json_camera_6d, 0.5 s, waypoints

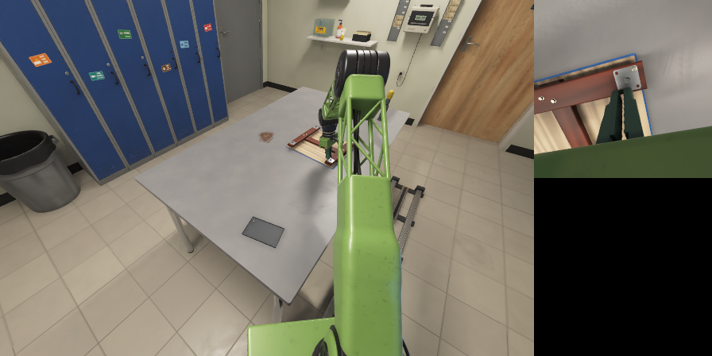R 343 -108 1194, 15 82 55, -68 49 -55, 6. Base. Head -5 42. Camera 748, 0 -74 -67
{"arm": {"position": [0.343, -0.108, 1.194], "rotation": [0.720, 0.290, -0.630, -0.677, 0.492, -0.547], "gripper": 0.006}, "base": [0.000, 0.000, 0.000], "head": [-0.089, 0.733]}

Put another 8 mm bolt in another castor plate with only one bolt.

{"arm": {"position": [0.343, -0.104, 1.196], "rotation": [0.720, 0.290, -0.630, -0.677, 0.491, -0.548], "gripper": 0.000}, "base": [0.000, 0.000, 0.000], "head": [-0.086, 0.734]}
